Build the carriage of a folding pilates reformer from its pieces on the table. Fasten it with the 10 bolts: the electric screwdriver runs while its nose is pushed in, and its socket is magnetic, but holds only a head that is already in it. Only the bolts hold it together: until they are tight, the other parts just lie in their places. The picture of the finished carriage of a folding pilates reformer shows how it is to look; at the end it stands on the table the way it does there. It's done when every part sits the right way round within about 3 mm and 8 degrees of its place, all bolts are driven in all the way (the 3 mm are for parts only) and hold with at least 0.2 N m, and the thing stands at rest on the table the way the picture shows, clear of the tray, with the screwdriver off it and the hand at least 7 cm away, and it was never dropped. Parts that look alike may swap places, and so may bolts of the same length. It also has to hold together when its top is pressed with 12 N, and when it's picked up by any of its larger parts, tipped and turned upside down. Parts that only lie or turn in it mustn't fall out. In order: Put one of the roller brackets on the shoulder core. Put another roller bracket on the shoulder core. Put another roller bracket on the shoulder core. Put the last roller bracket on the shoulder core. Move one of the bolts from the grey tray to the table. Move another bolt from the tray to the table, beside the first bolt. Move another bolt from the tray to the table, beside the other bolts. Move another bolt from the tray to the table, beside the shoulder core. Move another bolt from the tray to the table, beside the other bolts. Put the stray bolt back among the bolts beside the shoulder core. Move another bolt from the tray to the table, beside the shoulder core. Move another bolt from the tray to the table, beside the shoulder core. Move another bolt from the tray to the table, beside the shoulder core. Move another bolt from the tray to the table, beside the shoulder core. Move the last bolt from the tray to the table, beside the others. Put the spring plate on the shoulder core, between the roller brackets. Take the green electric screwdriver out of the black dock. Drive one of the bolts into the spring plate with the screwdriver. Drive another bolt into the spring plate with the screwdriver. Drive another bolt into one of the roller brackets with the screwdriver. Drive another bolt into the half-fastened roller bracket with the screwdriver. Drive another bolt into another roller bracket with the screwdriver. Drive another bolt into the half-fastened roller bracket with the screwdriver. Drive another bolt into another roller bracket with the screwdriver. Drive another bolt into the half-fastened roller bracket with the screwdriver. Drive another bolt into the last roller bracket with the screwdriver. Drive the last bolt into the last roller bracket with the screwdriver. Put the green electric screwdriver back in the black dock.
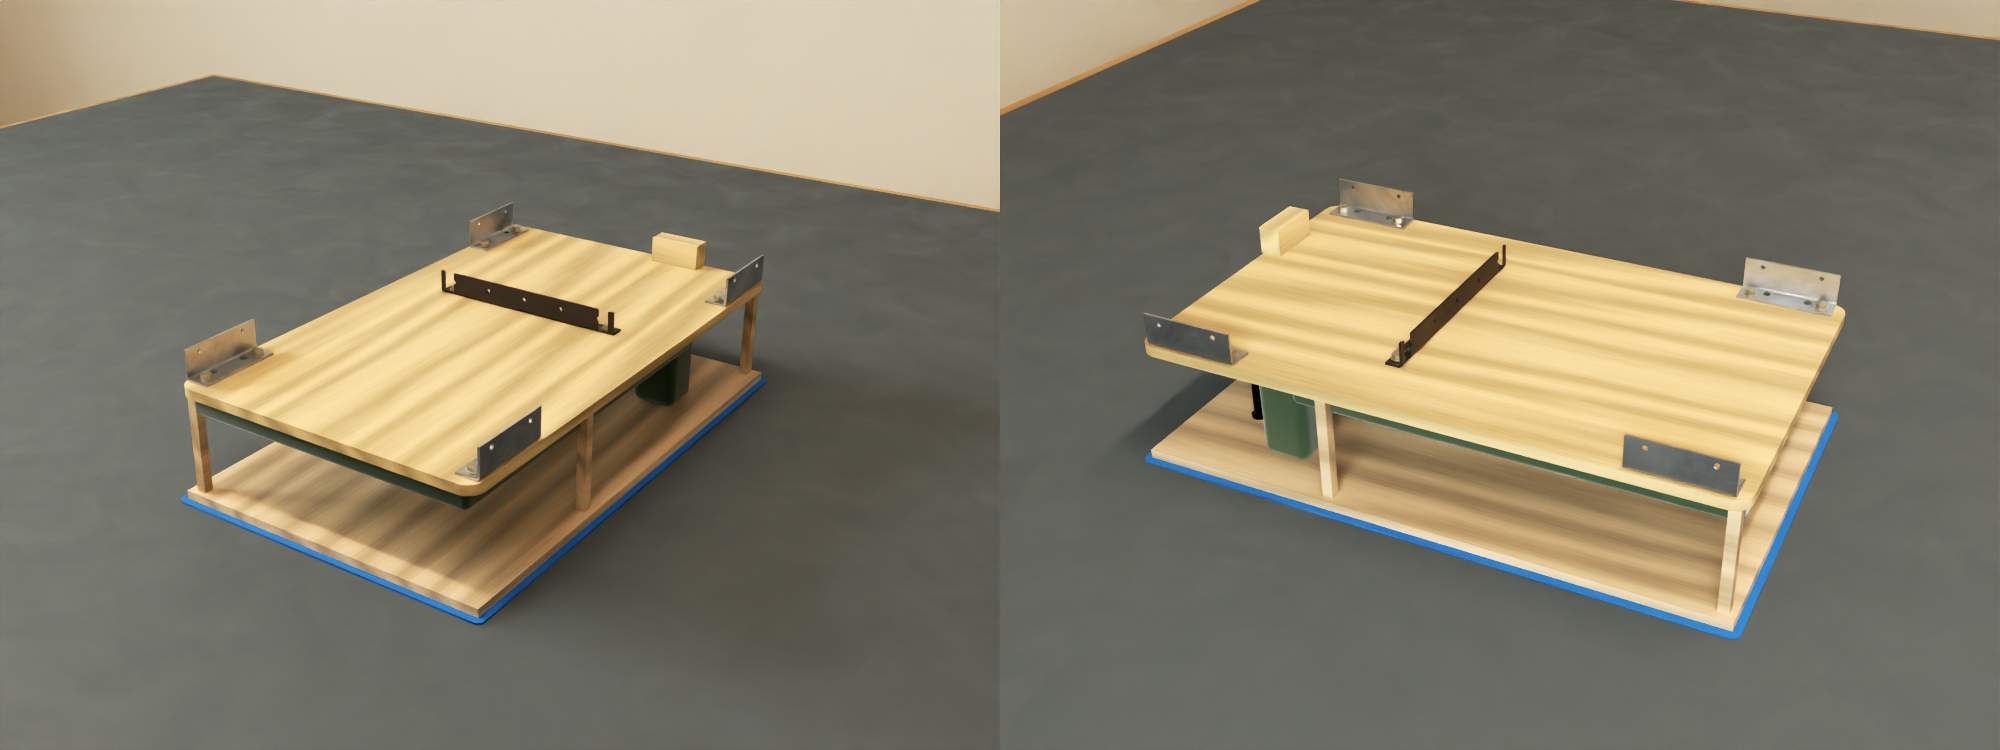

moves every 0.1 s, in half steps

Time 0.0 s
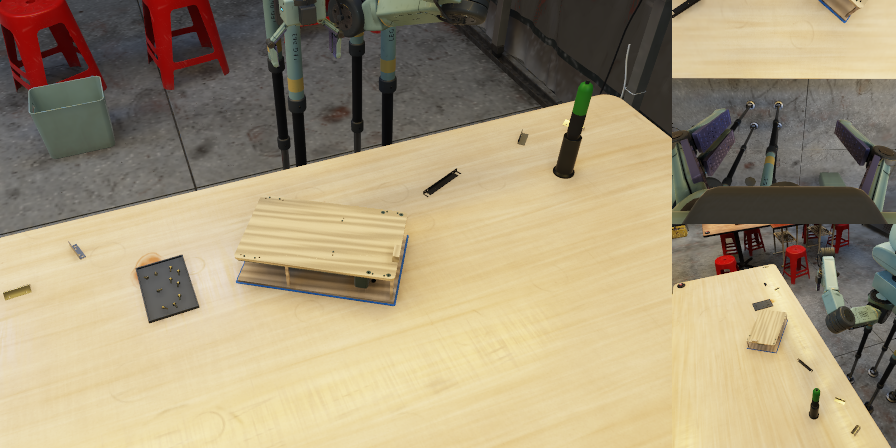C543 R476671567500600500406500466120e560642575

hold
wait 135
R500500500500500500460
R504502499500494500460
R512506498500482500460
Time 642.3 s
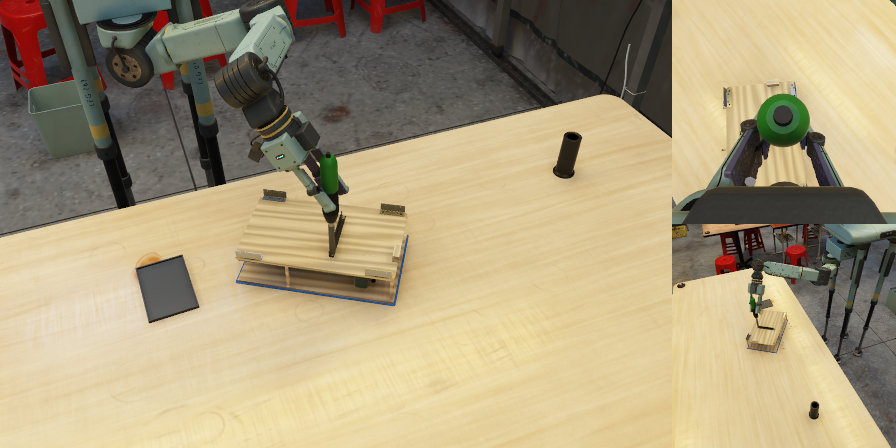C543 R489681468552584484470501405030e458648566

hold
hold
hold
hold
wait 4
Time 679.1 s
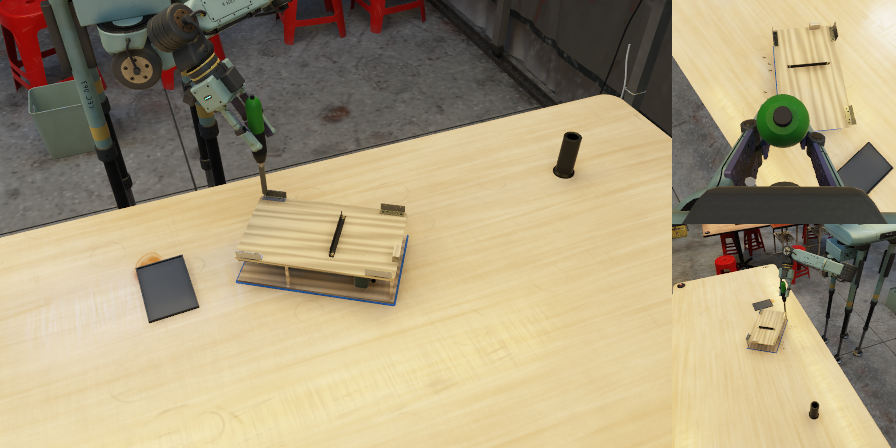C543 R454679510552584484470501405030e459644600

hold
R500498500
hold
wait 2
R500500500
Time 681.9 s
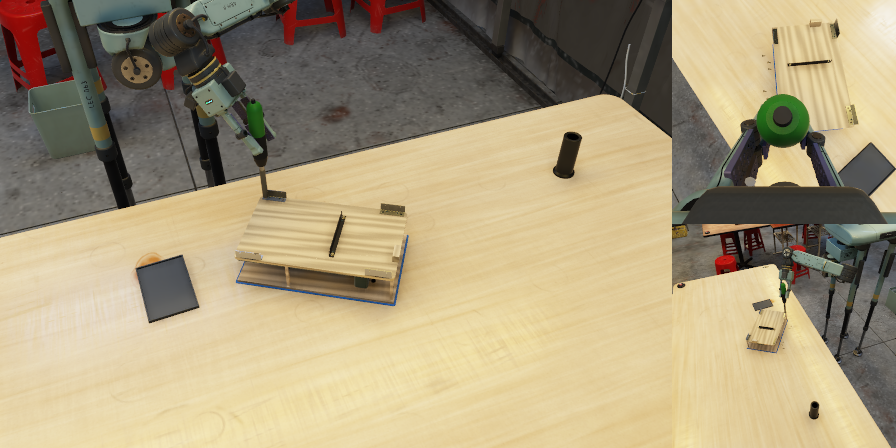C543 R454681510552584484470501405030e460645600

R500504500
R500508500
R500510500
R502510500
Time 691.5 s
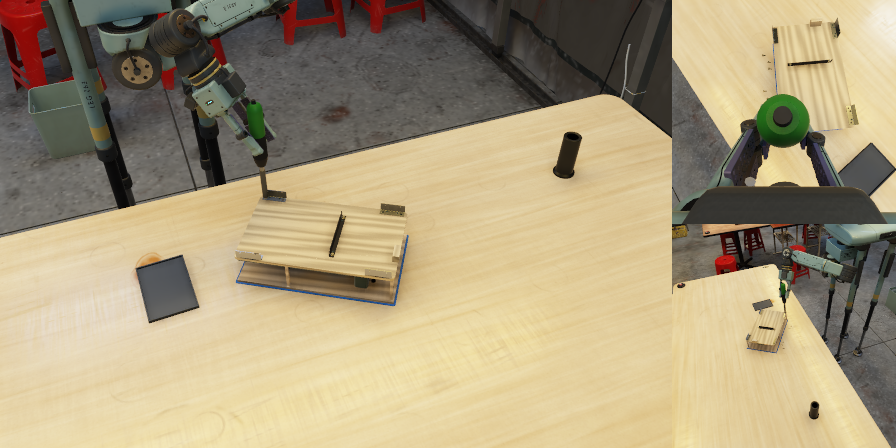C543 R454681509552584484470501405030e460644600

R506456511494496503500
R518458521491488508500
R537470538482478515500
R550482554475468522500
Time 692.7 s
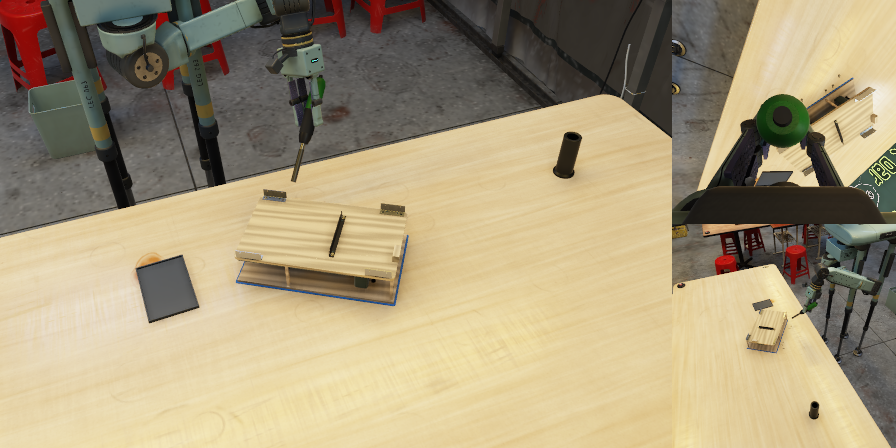C543 R478695546510595469576473441030e451672643

R496588545487434553500
R495574533492444546500
R496556523495460533500
R496540515499476518500
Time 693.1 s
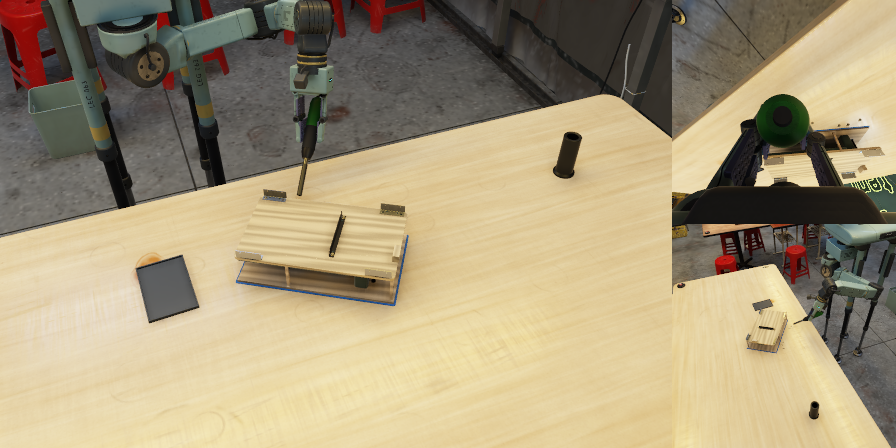C543 R477709553494593464596496474030e446685651

R497524509500488510500
R501512504
R501504504
R500500502
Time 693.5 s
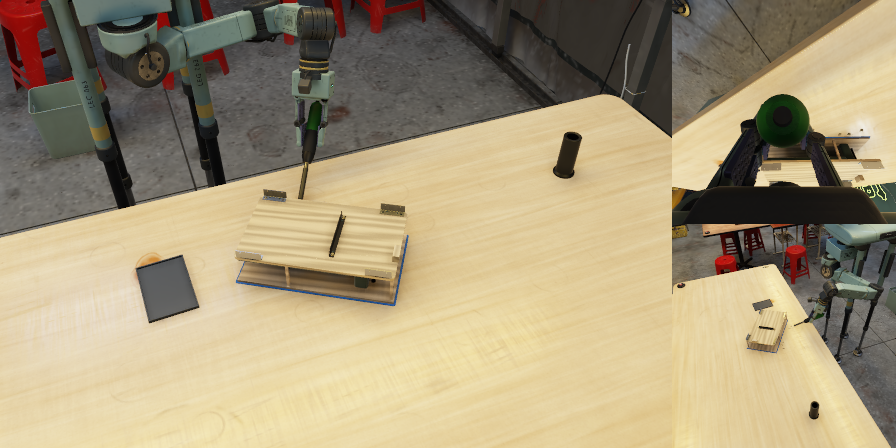C543 R477712554493593464597499477030e445688652

hold
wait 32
R500500498
R499500494
R496502490
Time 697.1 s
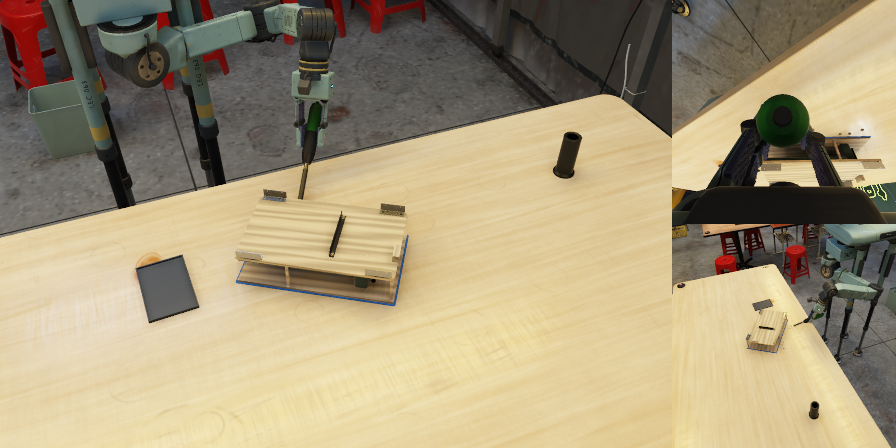C543 R477712553493593464597499477030e445688652

R496502489
R496502487
R495502485
R495502483
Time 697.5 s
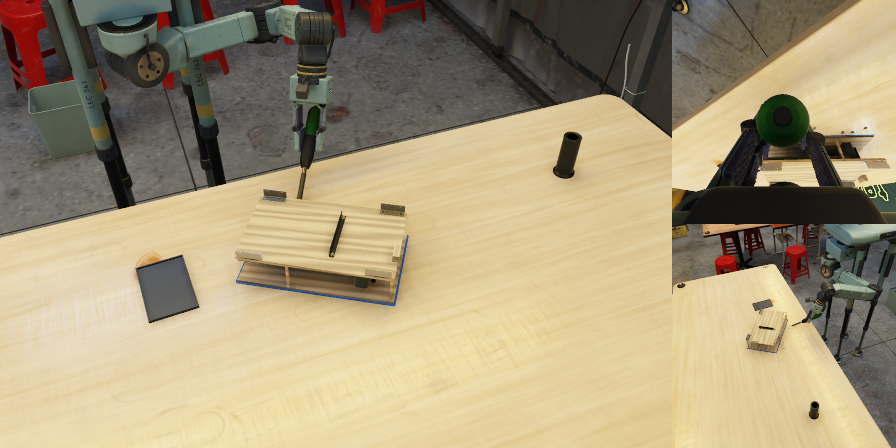C543 R476713550493593464597499477030e446688650

R497500482
R497498484
R495498485
R495498483
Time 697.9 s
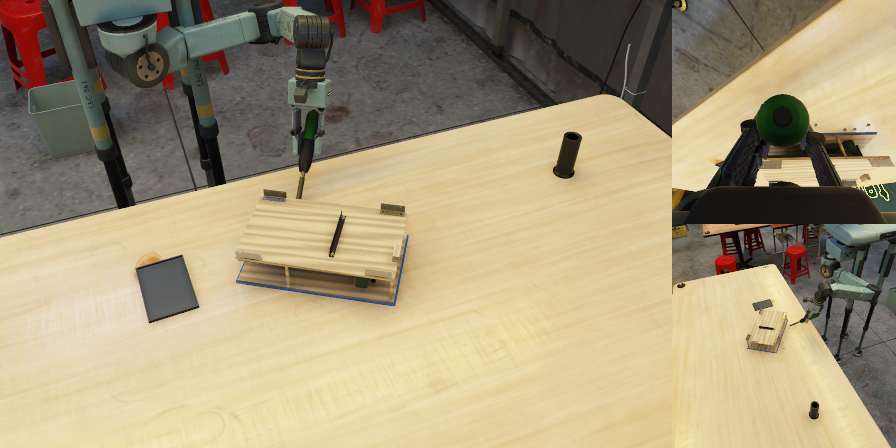C543 R475713546493593464597499477030e448687648

R495498483
R497498482
R497498482
R498498486498502498500
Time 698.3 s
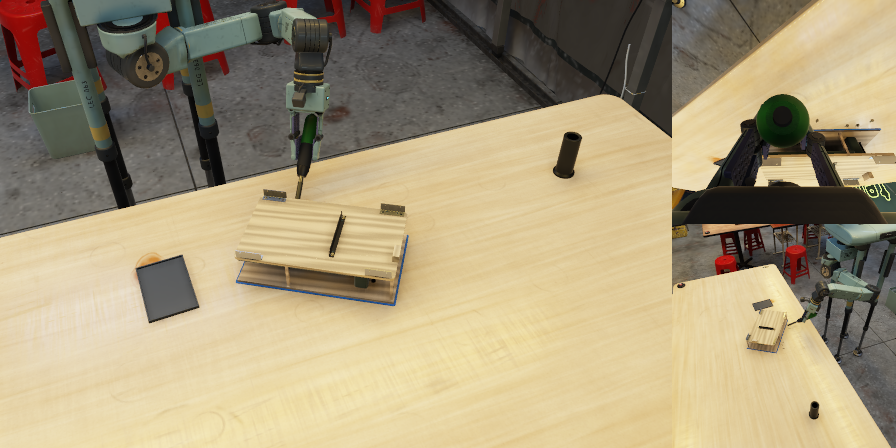C543 R474713543493593464597499477030e450686645

R498498490497504494500
R499498494496510487500
R499500496494516477500
R498502498493520471500
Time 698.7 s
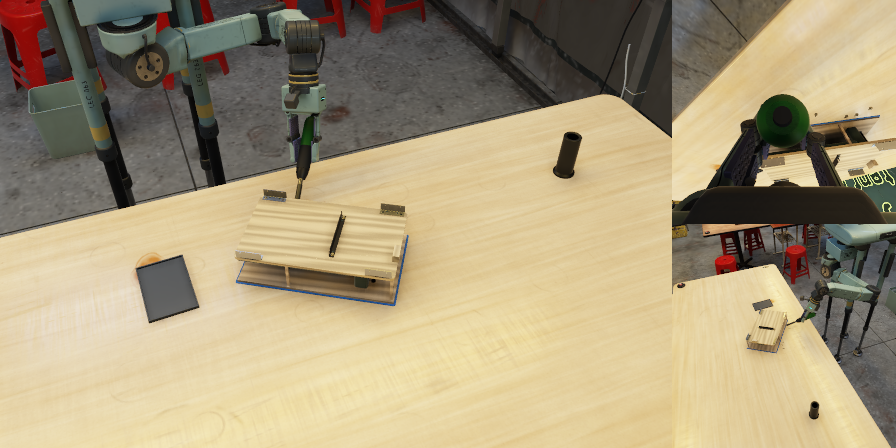C543 R474714541501592461594486469030e450688646

R498502500493520473500
R498500500497516480500
R498500498499506492500
R500502498499496506500
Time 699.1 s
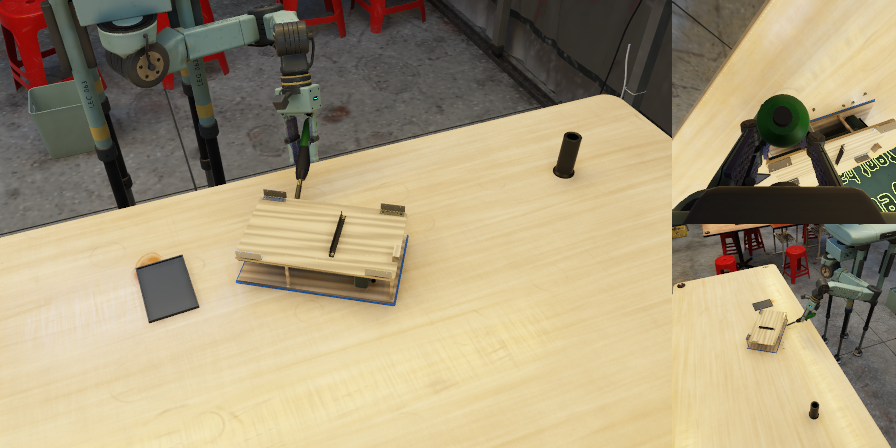C543 R474714541508591459589475462030e447690649

R500504500500486522500
R500506502502478534500
R500506500503472540500
R498504500505470542500
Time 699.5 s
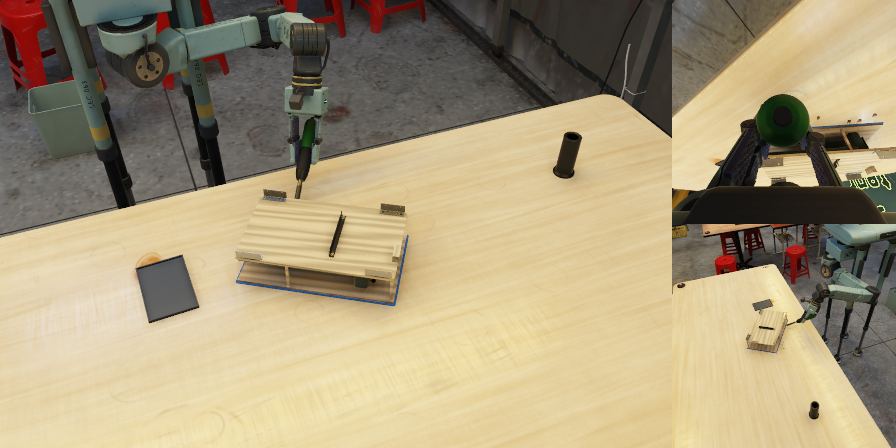C543 R474715542492591460597499477030e449690646

R498502500507470543500
R498500498510468545500
R499498496511470543500
R499496494513472540500
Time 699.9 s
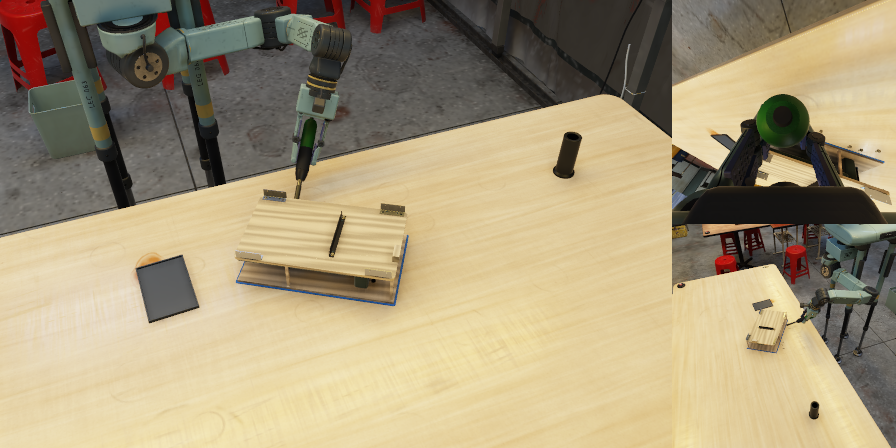C543 R474715542472588463595530498030e452689642

R499496494514474534500
R501496494511480527500
R501496494507486517500
hold
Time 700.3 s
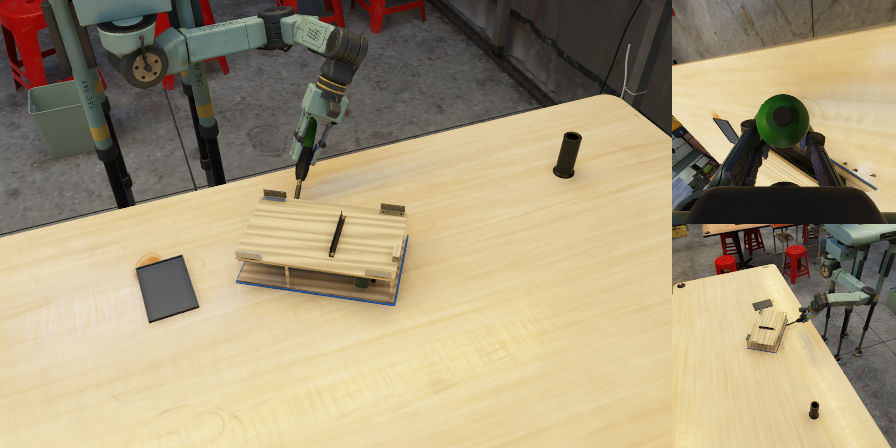C543 R474714541461585465588546511030e455687638

R499500496500498500500
R499500496497502492500
R500500498496508487500
R500500498494514477500
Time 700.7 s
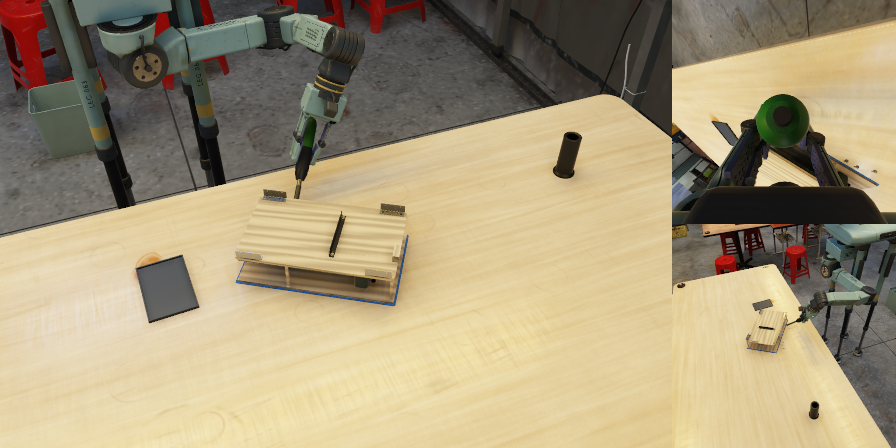C543 R474714541464587466591540507030e455686638

R500502498491518471500
R500502498491520469500
R502500498493522469500
R501498496495520470500
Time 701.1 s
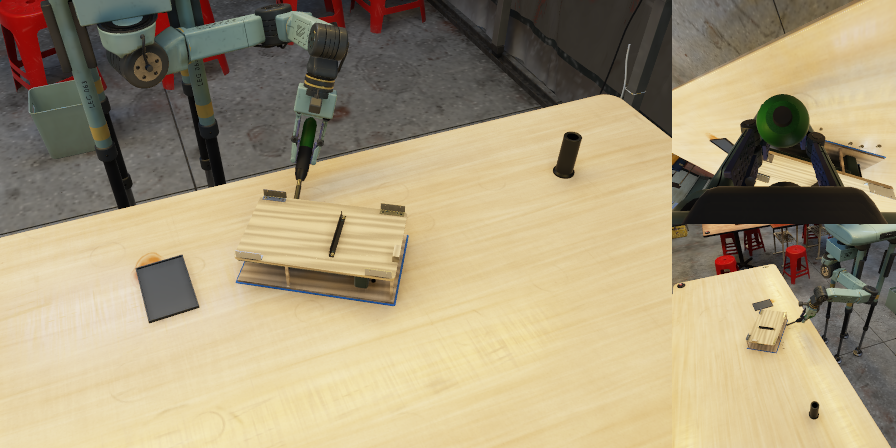C543 R474714541477591465597522493030e453686641

R500496498496516474500
R498494500499512480500
R498488502503512483500
R497478505511510484500
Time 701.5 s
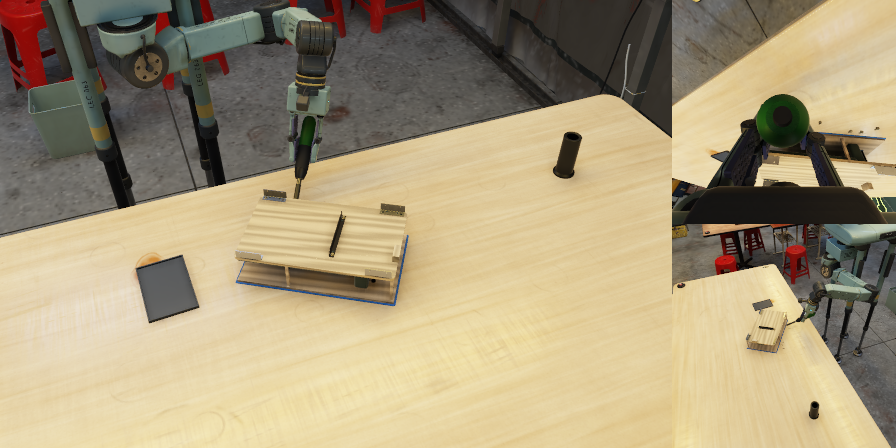C543 R473713541488594468598506482030e453684642

R493472505515510483500
R489468504517512483500
R490470502518512485500
R492476499514508489500
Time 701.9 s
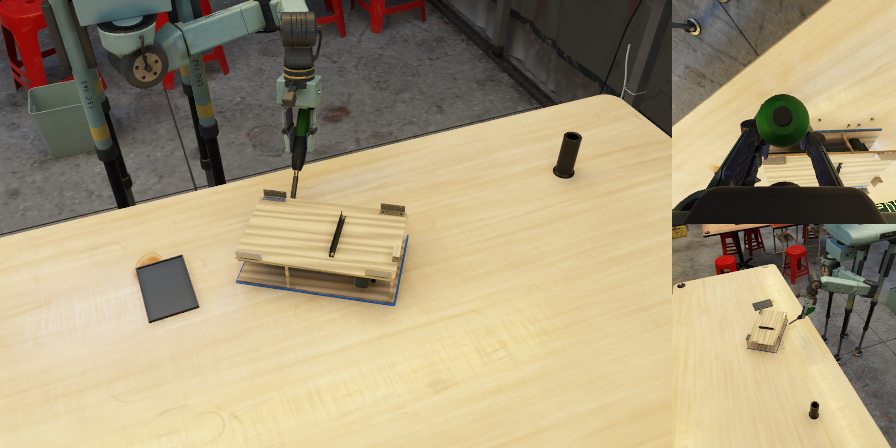C543 R472707542497598480597497475030e454675639

R494484499509504492500
hold
hold
hold
hold
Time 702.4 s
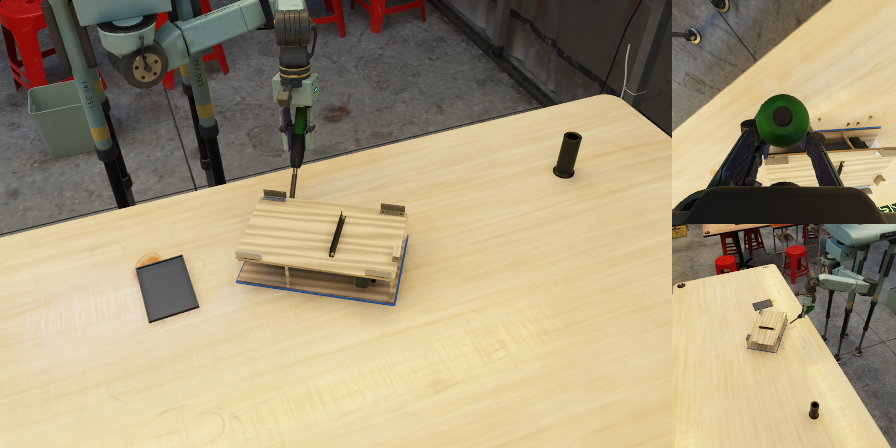C543 R471706542499599483596496474030e455671637

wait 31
R500500498496502501500
R499504496492502501500
R499512496488500502500
R499516496484500503500
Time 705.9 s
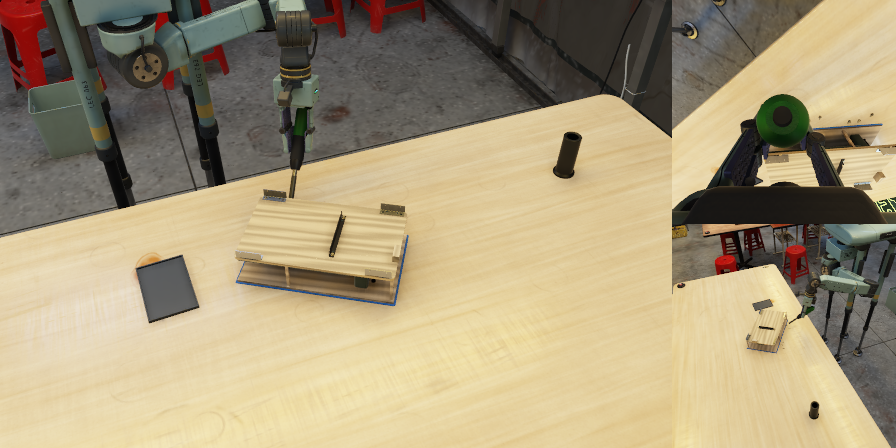C543 R471707541498598478596496473030e454674639

R499518494480500503500
R499518494481500505500
R499516494485500505500
R499512496488500502500
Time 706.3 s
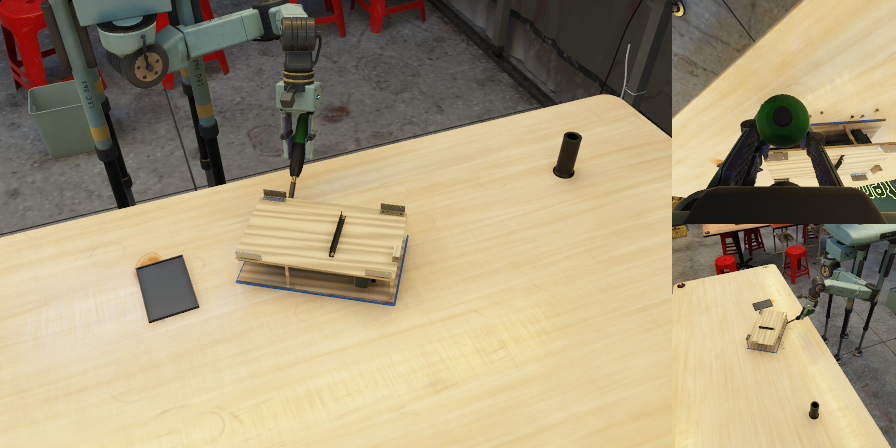C543 R471711540495594466596495474030e452683643

R500508498
R500508500
R500506500
R500504502
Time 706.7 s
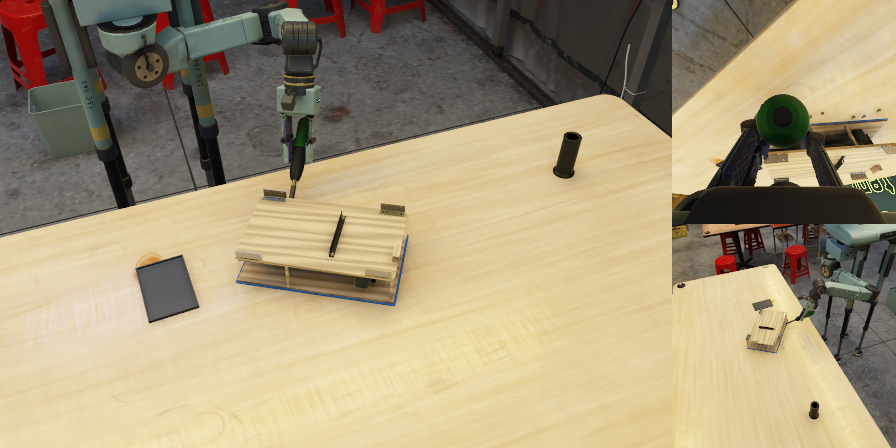C543 R471713540496593464596494474030e451686644

R500502502
hold
R502500500
hold
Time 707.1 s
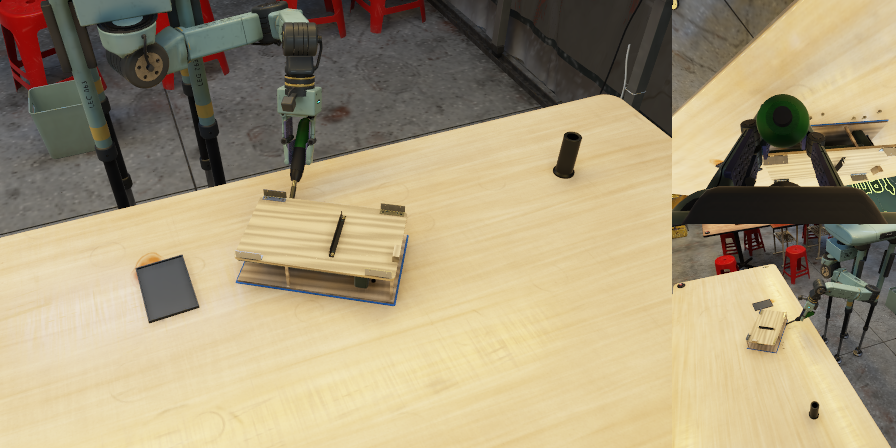C543 R471714540496593464596494474030e451686644

R502498502498500500500
hold
R502498502
R502500502
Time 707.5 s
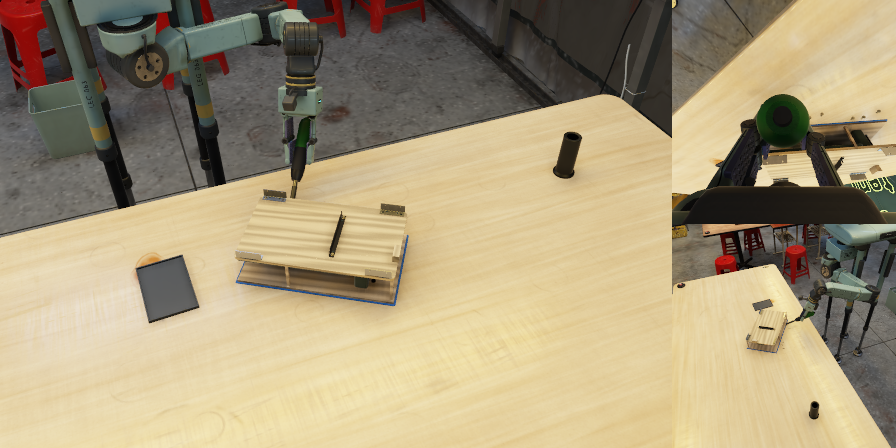C543 R472714540495593463596494474030e451687645

R503500504
hold
R503496504
R503496504
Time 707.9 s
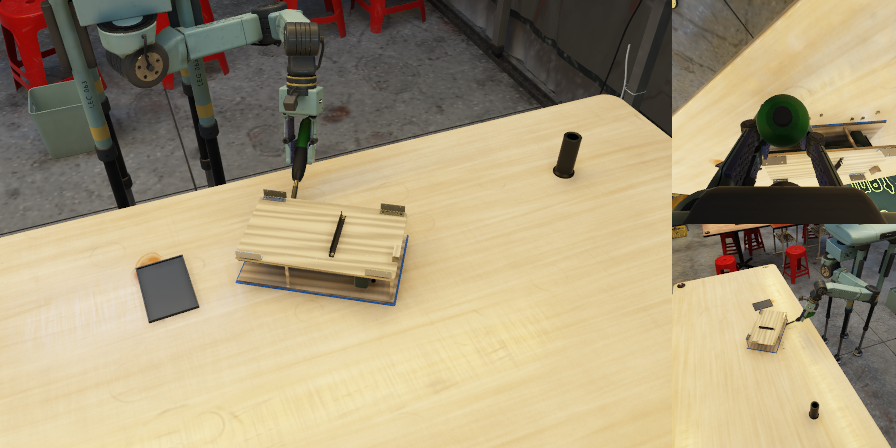C543 R472714540495593463596494474030e451687645

R503498504
R502498502
R502500502
R503498504
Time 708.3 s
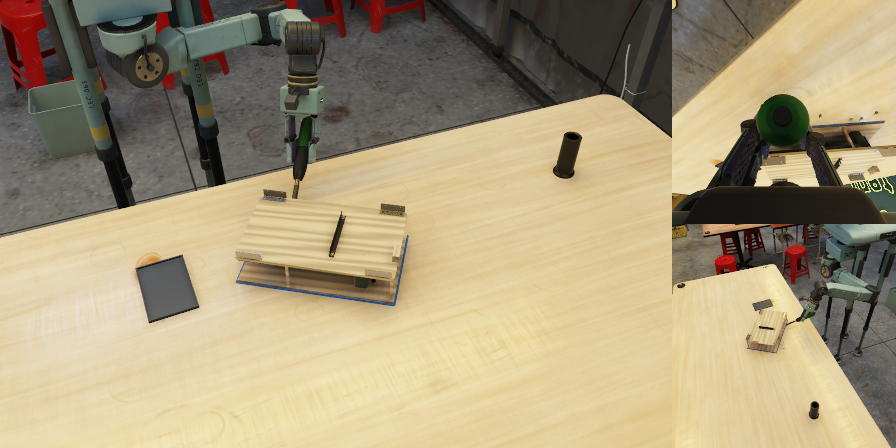C543 R473714541495593463596494474030e450687645

hold
R498496502
R498494502
R499492504
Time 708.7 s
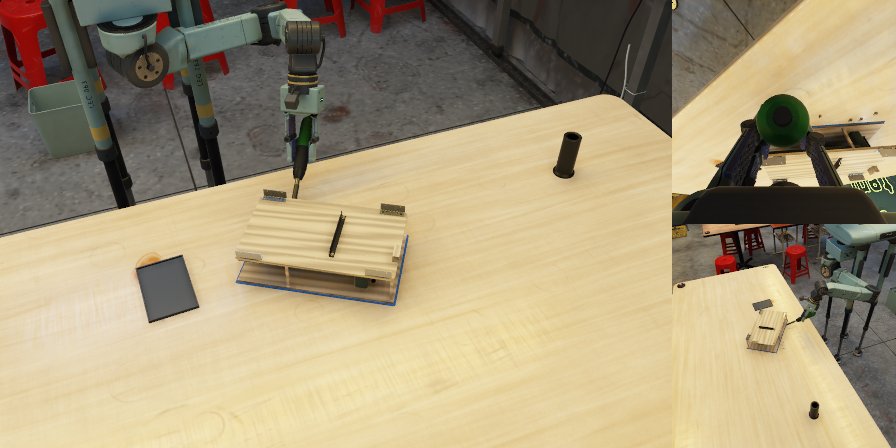C543 R472713541495593463596494474030e450687645

R499488506
R499488506
R499490504
R500492502
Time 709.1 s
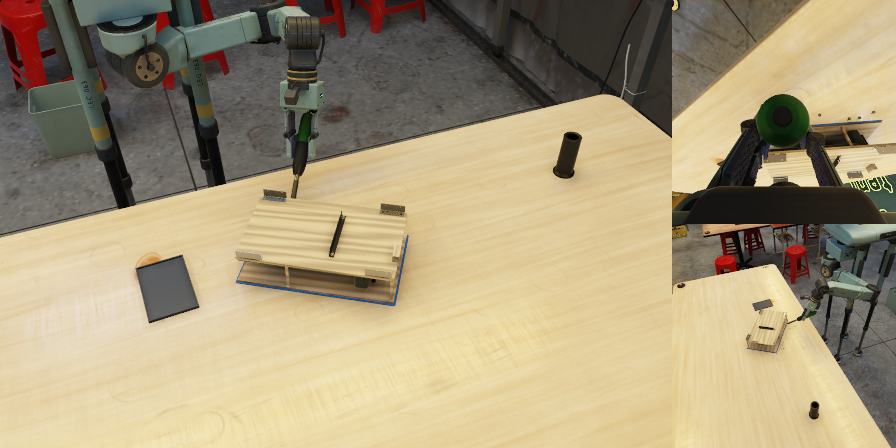C543 R472712542495593463596494474030e450686646

hold
hold
hold
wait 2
R503498504500500502500
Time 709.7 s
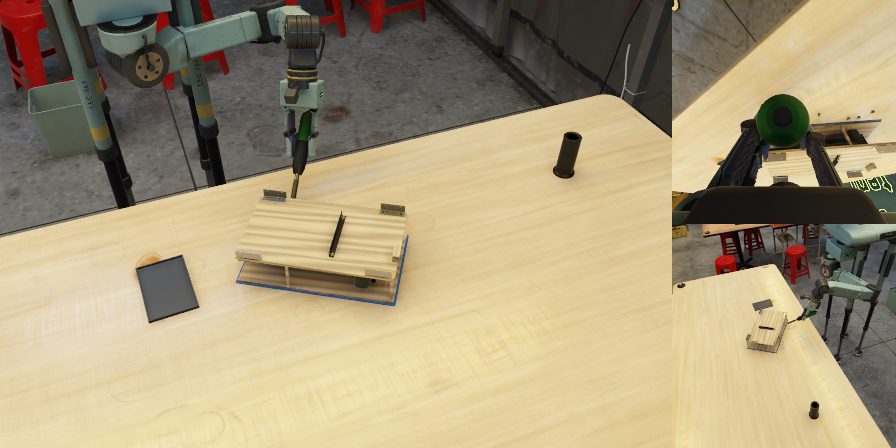C543 R472711542495593463596495474030e450686646

R505498507
R510500510501498504500
R512502512501496504500
R512504512501496504500
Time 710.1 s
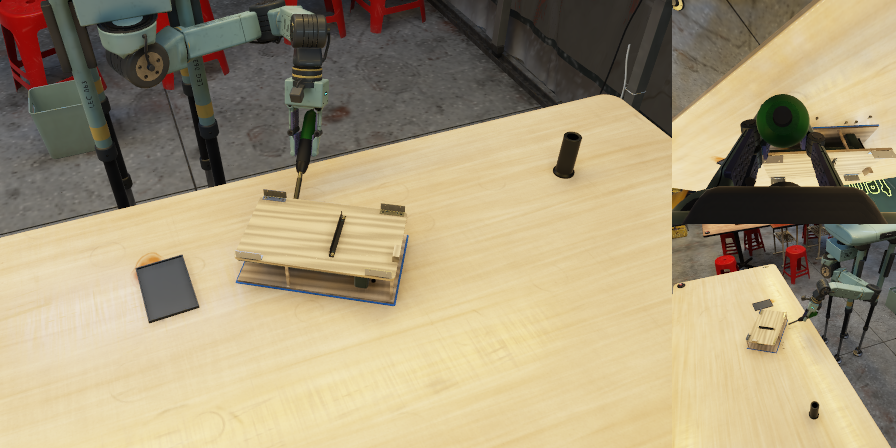C543 R475712545494593463597497476030e449686646

R512502512
R510502510500498502500
hold
R502500502
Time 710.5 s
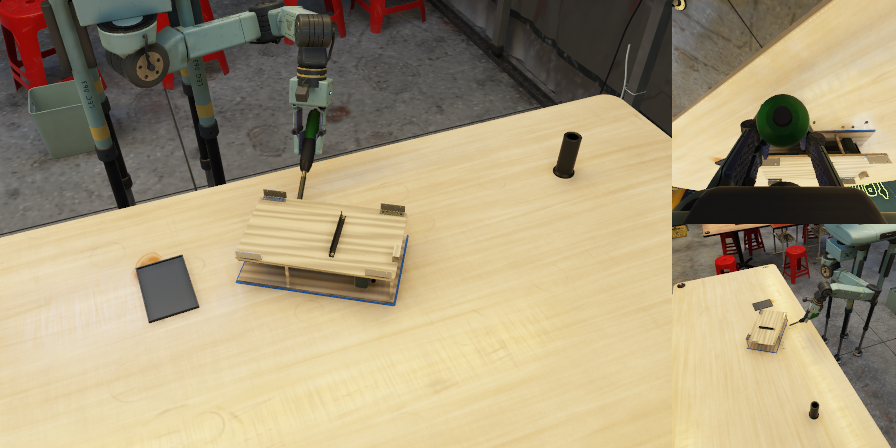C543 R476712546493593464597498477030e449687647

hold
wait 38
R500498500500498502500
R500500498502494510500
R498502498501486520500
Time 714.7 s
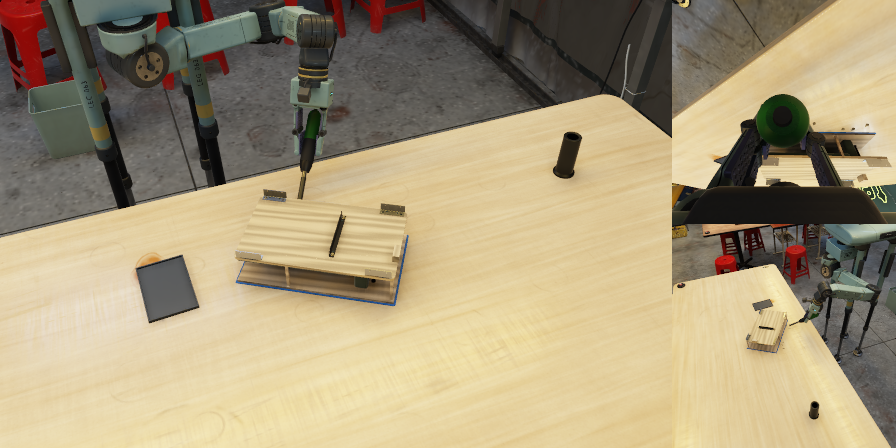C543 R476712546490593464598503480030e449686647

R497504496502476534500
R495504497504466546500
R497504492510460557500
R496502489514458560500
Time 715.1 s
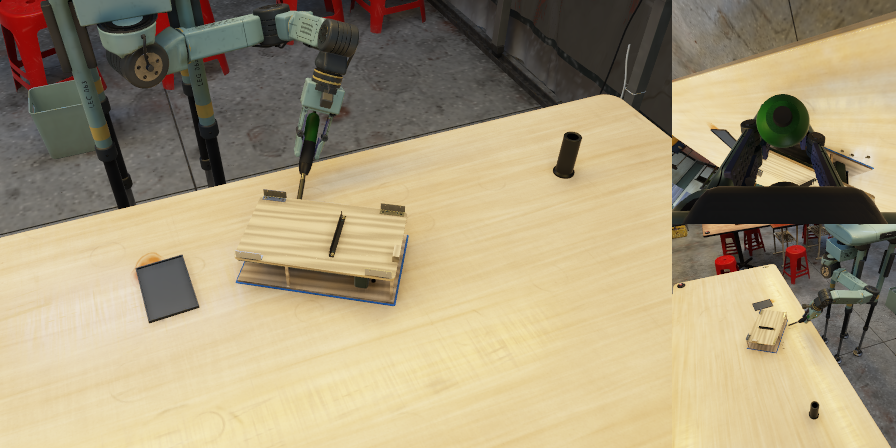C543 R475713545467587463593537505030e452687643

R498500486516462556500
R500500486514470544500
R500500490509482529500
R499500492505490515500
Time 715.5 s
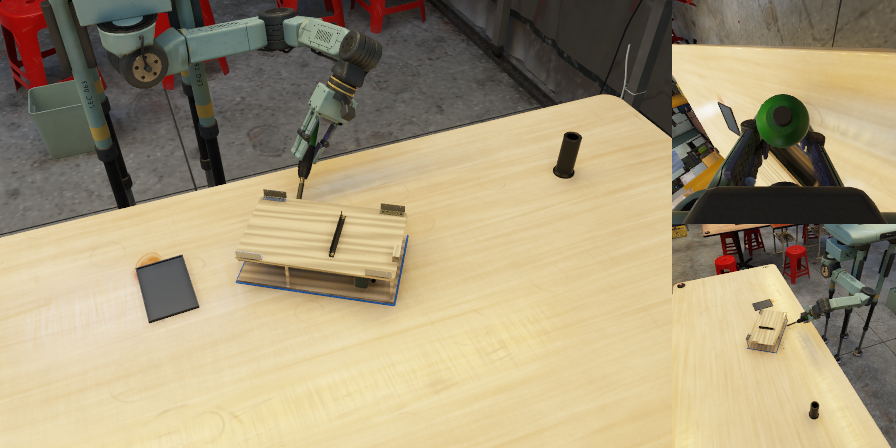C543 R475714542450578463576560525030e455688637

R499500494
R499502494
R499502496497504494500
R500502498496508489500
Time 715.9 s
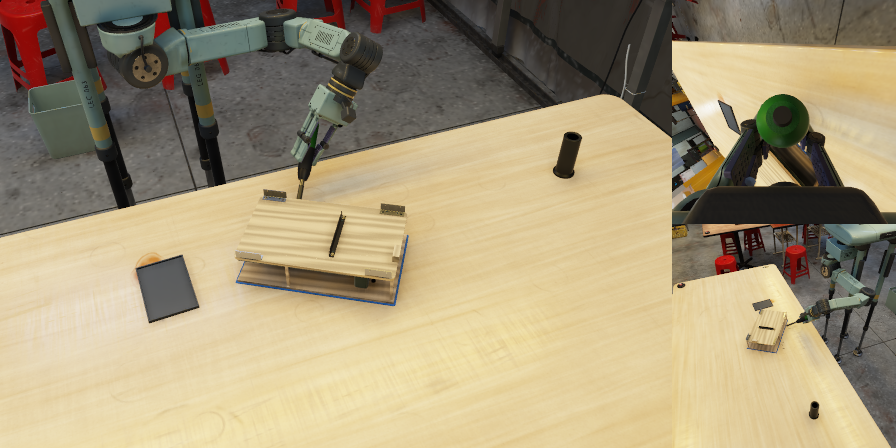C543 R475714541451579462577559524030e456688637

R498502500492514479500
R498504502491518471500
R498504502488524464500
R500504502489528457500
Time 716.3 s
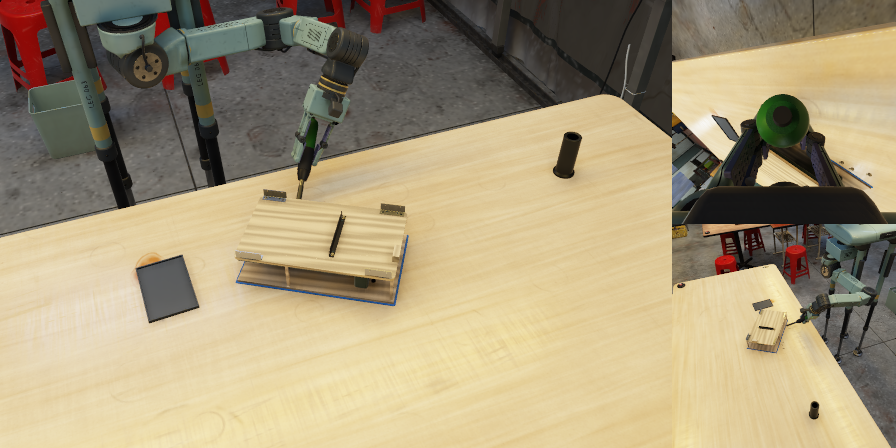C543 R475715542464585462590542508030e454688640

R500502500491528457500
R500502500493528457500
R502498498495530456500
R501498496495530458500
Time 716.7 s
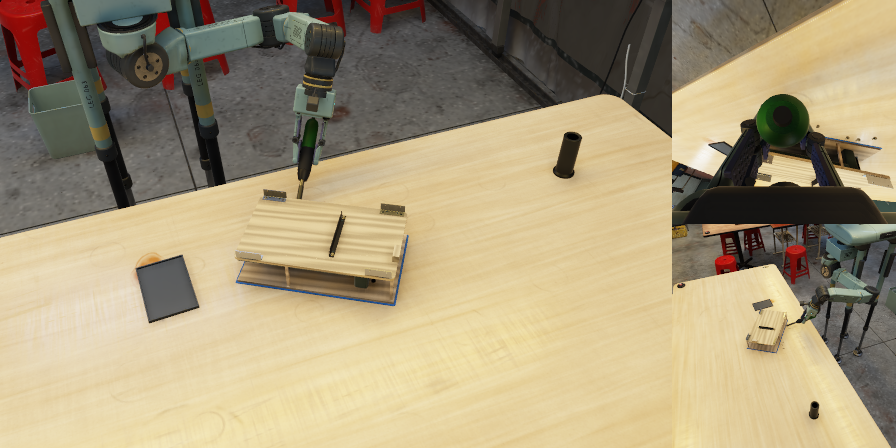C543 R475715542484591462598512487030e451688643

R501496496498526464500
R499496494499522470500
R499494496501516480500
R497496496500510490500
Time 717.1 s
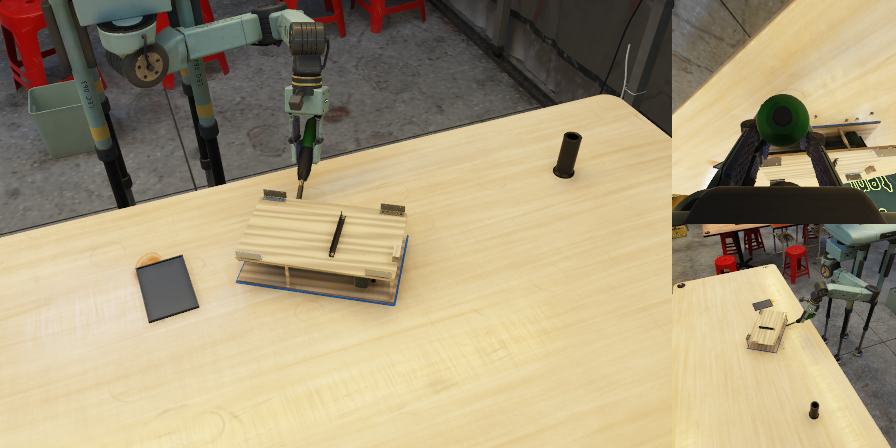C543 R475714541496593462596493473030e450687645

hold
R498500498503498504500
R500500500502492512500
R500500500503488518500
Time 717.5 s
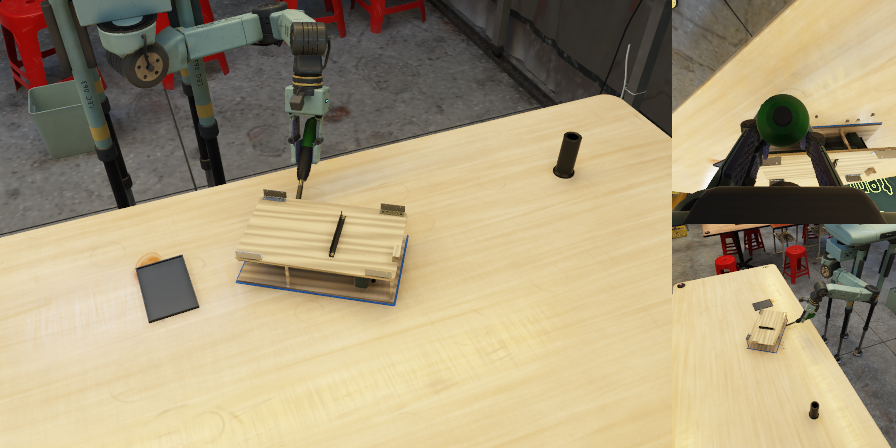C543 R475714541493593463597497476030e451687644

R500500500504484524500
R500500500507480527500
R500500498507478531500
R502500500507478529500
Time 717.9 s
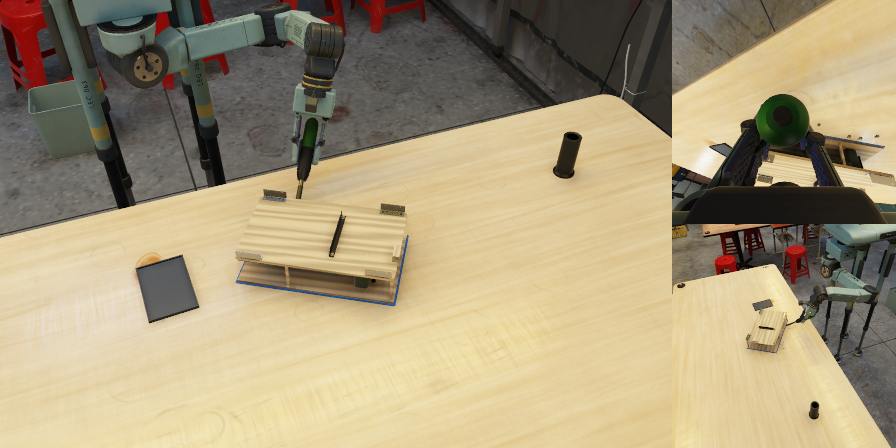C543 R475714541480591465598518490030e453686641

R502500500506482525500
R502498502507486517500
R501494504507496505500
R499486506509506490500
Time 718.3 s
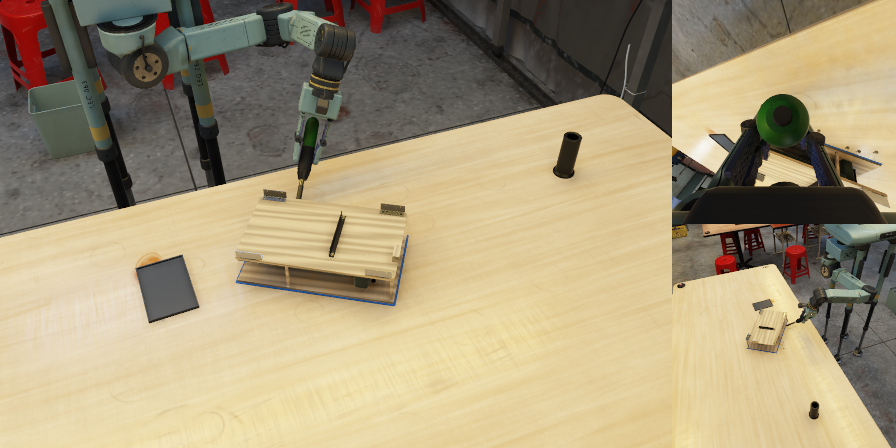C543 R475713541473591467596527497030e454685639

R495478507510516474500
R493472505510524466500
R490468502512530463500
R492470499513528467500
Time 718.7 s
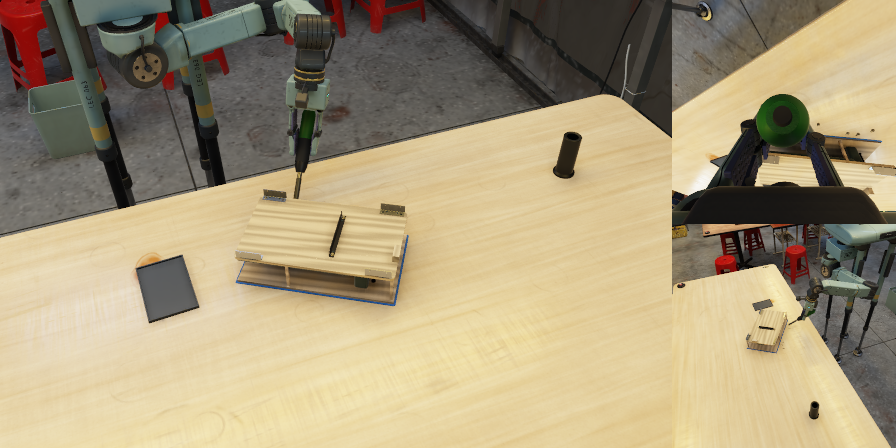C543 R473708542491597478598505481030e455677638

R493478497510520474500
R496486499508512485500
R498492498503506493500
hold
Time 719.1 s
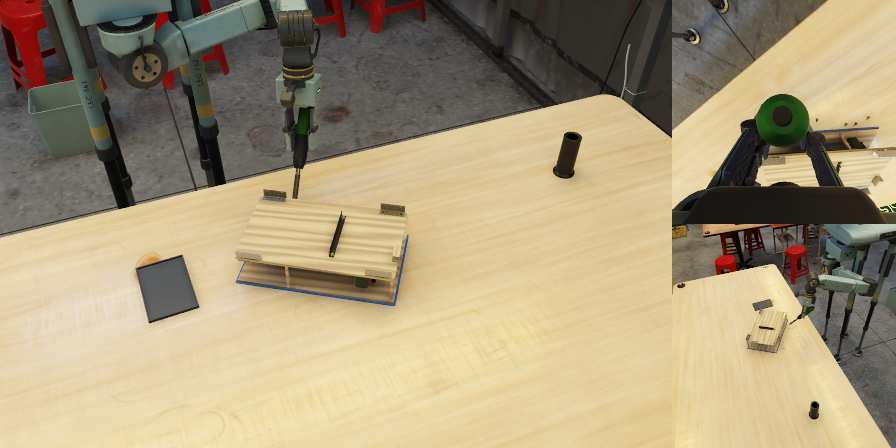C543 R473706541499599483596496473030e455671637

R500498500
hold
hold
hold
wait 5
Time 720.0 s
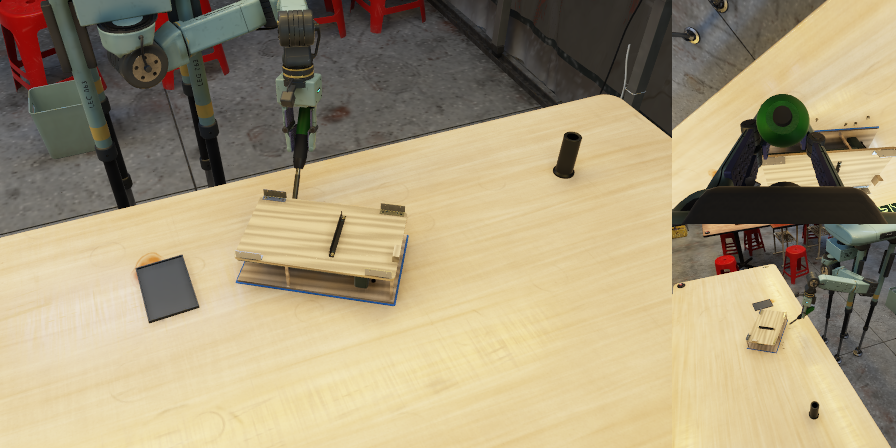C543 R473706541499598483596496474030e455671637

hold
hold
hold
hold
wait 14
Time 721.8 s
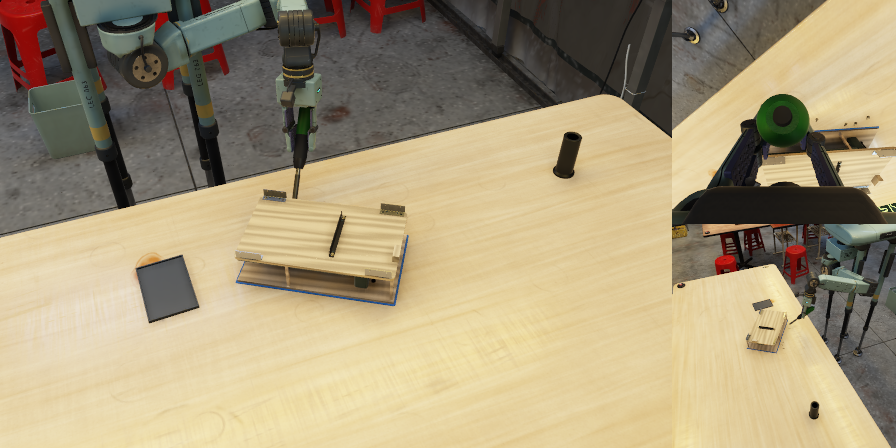C543 R473706541499598483596496474030e455671637

hold
hold
hold
hold
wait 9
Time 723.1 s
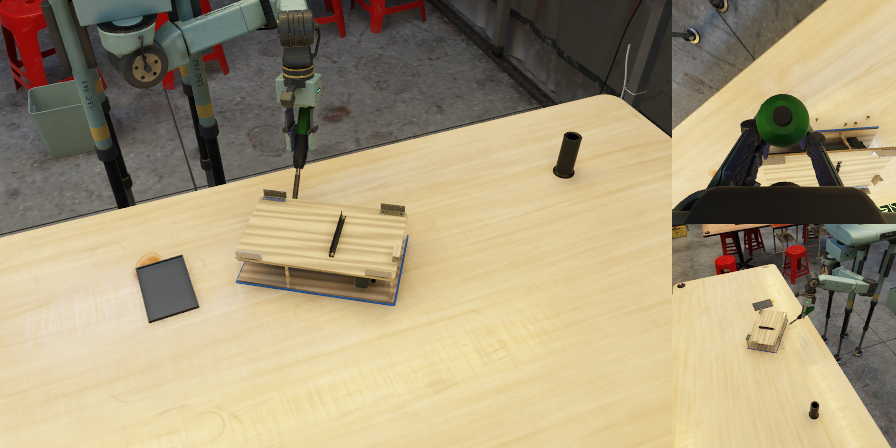C543 R473706541499599483596496474030e455671637

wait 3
R500500500
R500504500
R500508500
R498506502
